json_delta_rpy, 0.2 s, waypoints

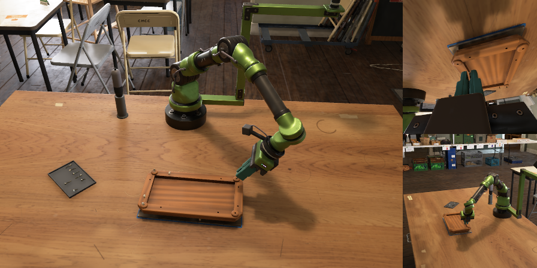R 408 210 94, -8 -54 -84, 99 -15 0, 6. Camera 1166 121 830, -79 -4 -61, -6 100 1

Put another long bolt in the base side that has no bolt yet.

{"arm": {"position": {"x": 4.4, "y": 20.9, "z": -12.4}, "rotation": {"roll": -3.0, "pitch": 1.0, "yaw": 5.0}, "grip": 0.00}}
